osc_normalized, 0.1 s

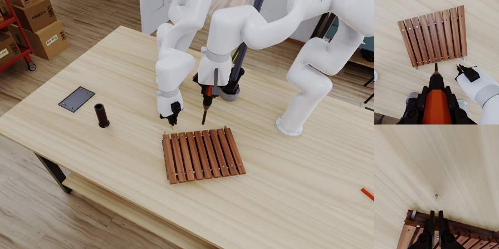R 345 -156 71, 5 16 -99, -85 53 4, 7. L 329 -23 295, -1 -1 -100, 40 -92 1, 30. Camera 958 134 887, -59 -21 -78, -42 90 8

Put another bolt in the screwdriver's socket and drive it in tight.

[-0.003, 0.001, -0.010, 0.002, 0.002, -0.012, 0.81, 0.000, 0.000, 0.000, 0.000, 0.000, 0.000, 1.00]
